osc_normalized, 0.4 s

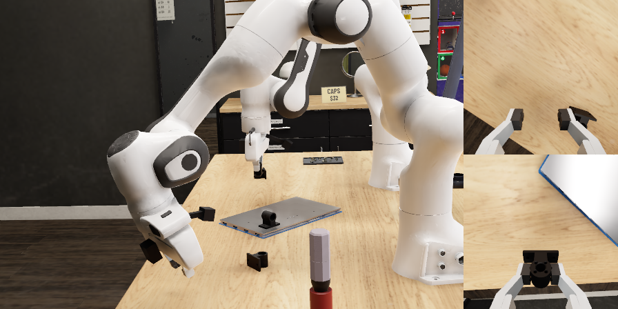R 474 -199 109, 0 0 -100, 11 99 0, 23. L 561 587 99, -28 -21 -94, -61 80 0, 44. Camera 285 1829 600, 13 -97 -22, -99 -12 -5

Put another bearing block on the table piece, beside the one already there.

[-0.246, 0.532, -0.001, -0.006, 0.008, -0.483, 1.00, 0.086, 0.533, -0.103, -0.143, 0.281, -0.405, -0.10]
